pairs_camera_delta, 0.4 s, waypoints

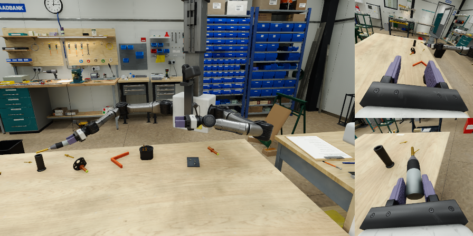R -753 159 1435, -76 49 -42, -58 -25 77, 37. L -1 21 1138, -100 2 -5, -5 -31 95, 56. Base. Camera 689, -1 -95 -32

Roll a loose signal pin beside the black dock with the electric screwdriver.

R: position x=+9 y=-67 z=-14 rotation rx=-0.4 ry=-0.7 rz=+0.8 grip=-37 | L: position x=-1 y=+0 z=+0 rotation rx=+0.1 ry=-0.2 rz=-0.1 | base forward=+0 left=+0 turn_left=+0.0
